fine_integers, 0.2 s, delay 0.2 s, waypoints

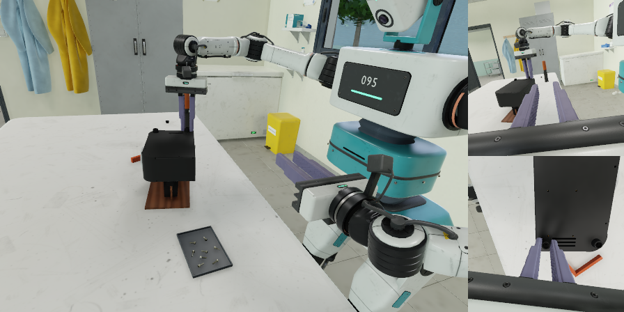R 519 -366 950, 0 0 -100, 94 -34 0, 18. L 399 87 1024, 1 -100 0, -100 -1 0, 30. Base. Camera 700 524 1257, -34 -84 -41, -94 35 6
51932,-36568,95027,-25708,-18003,12,1771,39895,8676,102387,12119,-12019,12128,2957,0,0,0

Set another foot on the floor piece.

52024,-36464,94440,-25711,-18008,-4,3271,39898,8651,102382,12178,-12113,12043,2957,0,0,0
